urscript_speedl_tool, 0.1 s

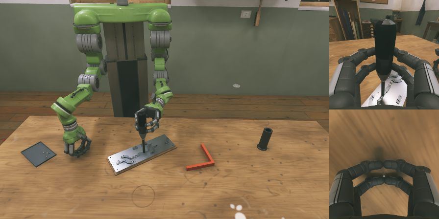R -392 717 705, 9 99 -6, -53 0 -85, 0, tips 18 -9 130, 18 6 130, -18 7 130, -18 -7 130. L -87 544 698, -37 11 -92, -93 0 37, 27, tips 18 21 146, 18 -21 145, -18 -21 145, -18 22 146. Base. Camera 717, 1 55 84, 100 -1 0

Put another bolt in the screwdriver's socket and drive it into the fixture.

speedl(in_tool([0.000, 0.000, 0.000, 0.00, 0.00, 0.00]), a=5) # right
rq_move(234) # right
set_thumb([0.000, -0.011, 0.000]) # right
set_index([0.000, 0.000, 0.000]) # right
set_middle([0.000, 0.000, 0.000]) # right
set_ring([0.000, 0.000, 0.000]) # right
speedl(in_tool([0.000, 0.000, 0.000, 0.00, 0.00, 0.00]), a=5) # left
rq_move(231) # left
set_thumb([0.000, 0.000, 0.000]) # left
set_index([0.000, 0.000, 0.000]) # left
set_middle([0.000, 0.000, 0.000]) # left
set_ring([0.000, 0.000, 0.000]) # left
set_base([0.000, 0.000, 0.00])
